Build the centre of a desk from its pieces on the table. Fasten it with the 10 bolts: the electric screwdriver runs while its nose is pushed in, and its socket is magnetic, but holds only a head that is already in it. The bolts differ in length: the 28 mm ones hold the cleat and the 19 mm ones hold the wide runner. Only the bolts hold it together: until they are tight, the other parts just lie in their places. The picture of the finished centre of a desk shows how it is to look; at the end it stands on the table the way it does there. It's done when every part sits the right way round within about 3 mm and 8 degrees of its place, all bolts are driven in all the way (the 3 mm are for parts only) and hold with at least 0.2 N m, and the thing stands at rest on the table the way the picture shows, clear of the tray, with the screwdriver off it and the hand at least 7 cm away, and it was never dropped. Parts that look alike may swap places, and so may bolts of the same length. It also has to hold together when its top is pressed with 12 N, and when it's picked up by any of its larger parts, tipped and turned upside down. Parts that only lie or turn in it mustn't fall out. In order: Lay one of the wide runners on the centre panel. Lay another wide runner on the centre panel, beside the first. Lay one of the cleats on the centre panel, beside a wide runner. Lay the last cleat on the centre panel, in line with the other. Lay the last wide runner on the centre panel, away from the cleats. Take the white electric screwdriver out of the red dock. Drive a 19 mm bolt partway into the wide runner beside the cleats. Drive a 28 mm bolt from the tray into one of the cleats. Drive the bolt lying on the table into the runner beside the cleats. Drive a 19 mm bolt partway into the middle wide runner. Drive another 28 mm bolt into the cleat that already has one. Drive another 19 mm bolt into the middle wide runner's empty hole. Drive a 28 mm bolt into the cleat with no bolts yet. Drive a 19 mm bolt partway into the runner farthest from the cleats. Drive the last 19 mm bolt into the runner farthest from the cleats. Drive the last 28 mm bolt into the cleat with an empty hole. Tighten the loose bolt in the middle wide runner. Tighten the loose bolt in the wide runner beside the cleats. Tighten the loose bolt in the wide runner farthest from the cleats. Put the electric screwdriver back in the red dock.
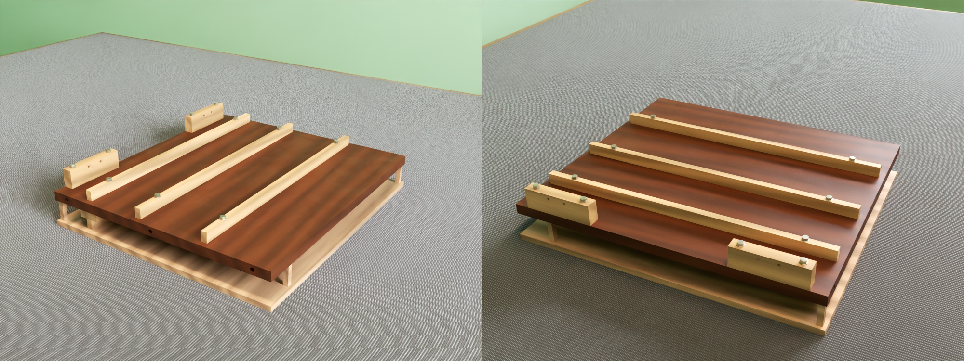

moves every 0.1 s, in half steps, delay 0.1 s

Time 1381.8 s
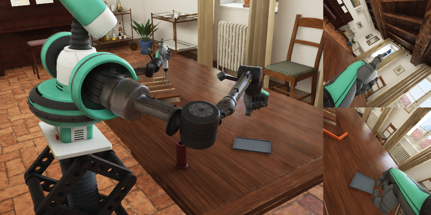C524 R574632518501600500550499587002t518535606i518559608m507544575r490540566l479539560e517592427 L510612700591476534537512408000t569407579i521466576m505472564r489474561l474470566e405625618

hold
hold
hold
hold
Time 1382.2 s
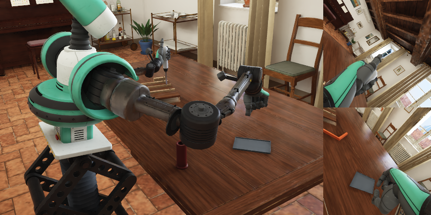C524 R574632518501600500550499587002t518535606i518559608m507544575r490540566l479539560e517592427 L510612700591476534537512408000t569407579i521466576m505472564r489474561l474470566e405625618

hold
hold
hold
hold
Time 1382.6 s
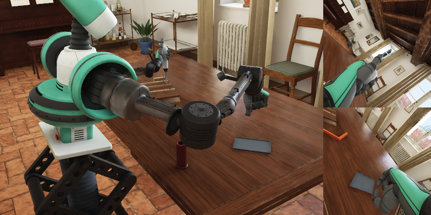C524 R574632518501600500550499587002t518535606i518559608m507544575r490540566l479539560e517592427 L510612700591476534537512408000t569407579i521466576m505472565r489474561l474470566e405625618

Le574590395
hold
L487520506r500498495
L490512503
